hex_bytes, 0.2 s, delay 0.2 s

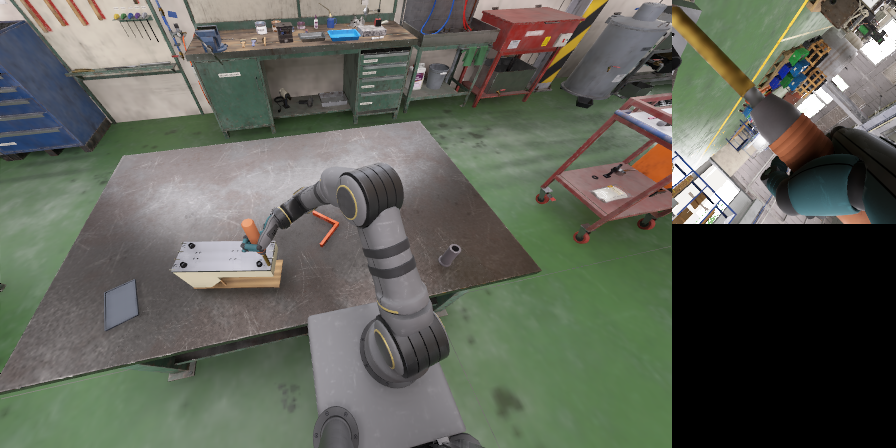R -262 509 313, -99 8 -9, 9 6 -99, 0, tips 30 55 86, 17 30 60, 5 29 59. Base. Camera 1550, 0 80 59, 100 0 0

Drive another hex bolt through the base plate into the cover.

79D800805800800800FFF800800800800800800800800800800800800
